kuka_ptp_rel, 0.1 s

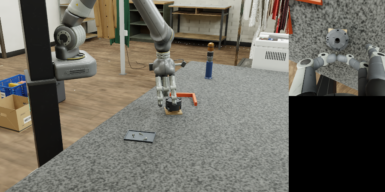R joints 39 25 -3 121 -4 36 56, 415 -304 848, 6 -2 -100, -36 -93 0, 0, tips 0 -13 158, 30 95 177, 0 10 160, -30 95 176. Torso joints 706. Base. Camera -204 -1452 1339, 38 85 -36, 91 -41 0

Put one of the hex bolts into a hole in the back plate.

PTP_REL {A1 -0.05, A2 0.63, A3 0.03, A4 -0.38, A5 0.14, A6 -0.26, A7 0.09}
